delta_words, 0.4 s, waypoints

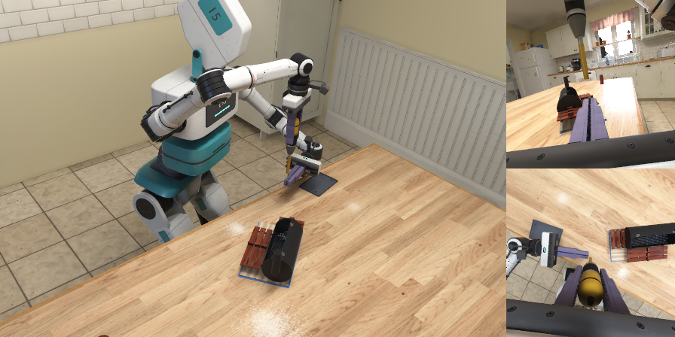R 179 781 1382, 0 100 0, -48 0 -88, 36. L 186 979 1399, -48 -1 -88, -88 0 48, 3. Base. Camera 1094, 3 55 83, 100 -6 0

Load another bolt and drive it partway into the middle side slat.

R left 26 up 8 near 46 tipaway 0 close 10 L right 0 open 3 B500500500
